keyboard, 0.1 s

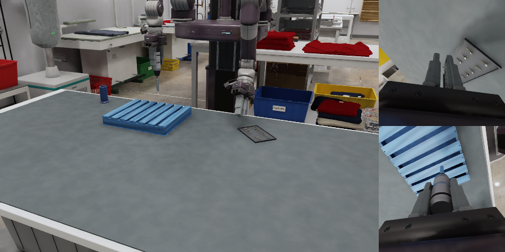R -145 278 1414, 0 100 -1, 60 0 80, 33. L 207 454 1239, -20 79 -59, 75 51 43, 12. Base. Camera 532, 0 38 92, 100 0 0

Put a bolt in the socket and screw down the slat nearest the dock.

R> a14 f4 w17 q1 x33 L> d8 f2 s2 i4 q5 j1
